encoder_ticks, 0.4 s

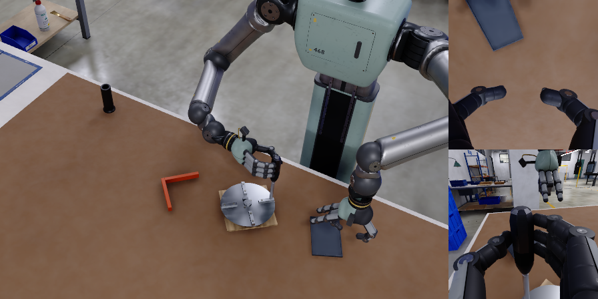R joints -1 36 -15 105 -59 28 108, 416 -54 198, 11 99 -3, 99 -11 4, 23, tips 0 -21 145, 23 19 146, 0 19 146, -23 18 147. L joints 103 40 -115 100 -72 6 57, 535 240 188, 0 1 -100, 3 100 1, 40, tips 0 30 129, 23 -102 129, 0 -28 131, -23 -103 129. Torso joints 779. Base. Camera 1499 333 1477, -61 -32 -73, -48 88 2
2041,2461,1883,3248,1376,2362,3276,23,0,-21,145,23,19,146,0,19,146,-23,18,147,3218,2507,735,3184,1232,2121,2694,40,0,30,129,23,-102,129,0,-28,131,-23,-103,129,779,0,0,2048

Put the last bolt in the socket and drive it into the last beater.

2042,2461,1880,3244,1375,2360,3274,8,0,5,133,23,4,141,0,5,141,-23,3,141,3218,2506,735,3184,1231,2121,2694,41,0,30,129,23,-102,129,0,-28,131,-23,-103,129,779,0,0,2048
